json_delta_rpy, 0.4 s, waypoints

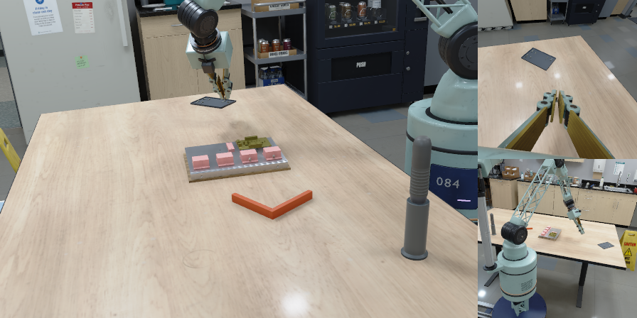R 11 -727 110, -60 -13 -79, -22 98 1, 6. Base. Camera 1488 57 550, -83 -42 -38, -43 90 -6

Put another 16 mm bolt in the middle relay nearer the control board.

{"arm": {"position": {"x": 126.9, "y": 91.3, "z": 11.8}, "rotation": {"roll": 6.7, "pitch": -22.2, "yaw": 7.5}, "grip": 0.00}, "base": {"forward": 0.1, "left": 0.1, "turn_left": 0.0}}
